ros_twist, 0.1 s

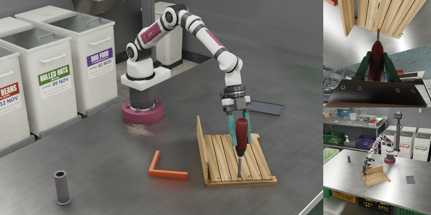R 584 -142 162, 38 -25 -89, 55 84 0, 37. Camera 1293 -1259 952, -61 65 -45, 74 67 -3

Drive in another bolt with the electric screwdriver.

twist: {linear: {x: 0.000, y: 0.000, z: 0.000}, angular: {x: 0.00, y: 0.00, z: 0.00}}
gripper: {position: 0.000}
